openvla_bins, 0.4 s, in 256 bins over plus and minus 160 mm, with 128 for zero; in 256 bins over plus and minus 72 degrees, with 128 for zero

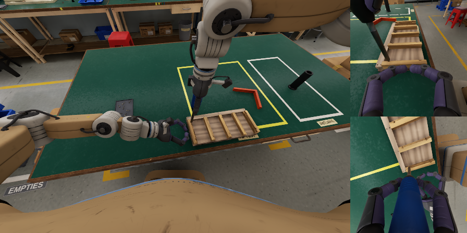R 79 -42 455, 0 54 84, -18 83 -53, 25, tips 0 -20 146, 0 22 146. L 56 68 509, 87 12 48, 18 83 -53, 4, tips 0 10 130, 0 -10 131. Base. Head 0 57. Camera 515, 0 -54 -84

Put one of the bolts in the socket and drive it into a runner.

128 130 130 128 128 128 20 128 128 128 128 128 128 128 128 128 128 128 128 8 128 128 128 128 128 128 128 128 128 128 128
